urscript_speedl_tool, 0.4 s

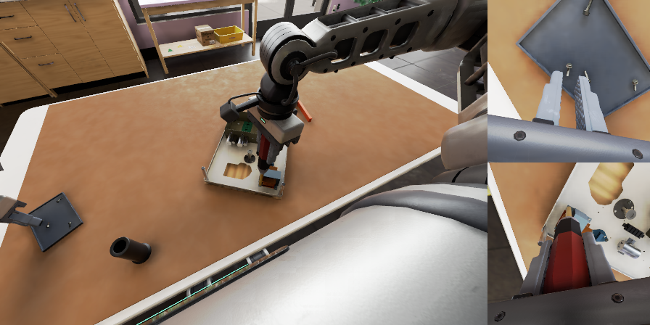R 53 310 253, -2 100 -1, -50 0 86, 31. L -565 453 136, 0 100 0, 100 0 -6, 15. Base. Head -25 54. Camera 1248, 0 81 59, 100 0 0

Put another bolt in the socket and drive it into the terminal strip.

speedl(in_tool([-0.001, 0.002, 0.003, 0.00, 0.00, 0.00]), a=5) # right
rq_move(254) # right
speedl(in_tool([0.000, 0.000, 0.000, 0.00, 0.00, 0.00]), a=5) # left
rq_move(219) # left
set_base([0.000, 0.000, 0.000])
set_head([0.00, 0.00])
